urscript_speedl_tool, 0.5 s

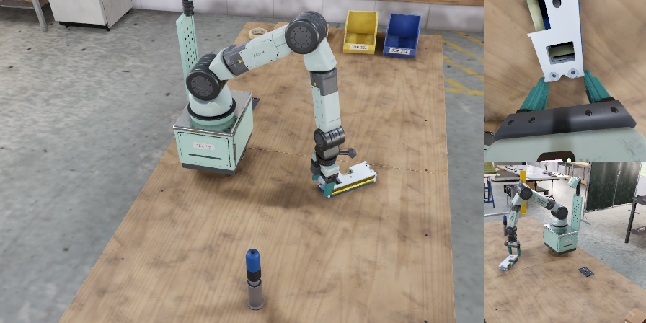R 211 1143 1213, -3 99 10, 39 11 -92, 68. Camera 1183, -3 65 76, 100 5 0

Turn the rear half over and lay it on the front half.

speedl(in_tool([-0.001, -0.001, 0.010, -0.30, 0.00, 0.00]), a=5)
rq_move(97)
